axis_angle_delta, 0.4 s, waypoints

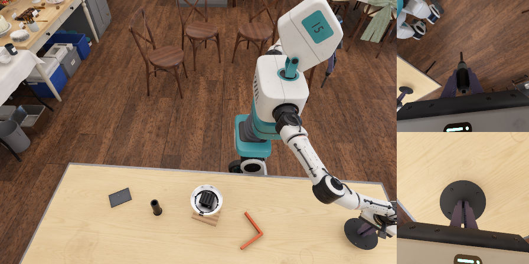R 426 -565 821, 0 0 -100, -78 63 0, 7. L 395 250 1146, 27 -16 -95, 49 87 -1, 30. Base. Camera -281 -964 2026, -6 63 -77, 100 5 -3

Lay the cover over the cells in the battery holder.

right position: 2.7 14.9 4.3; rotation: -0.01 0.03 1.00 6.4; gripper: 0.5
left position: -0.1 0.0 0.0; gripper: 0.0
base: 0.0 0.0 0.0
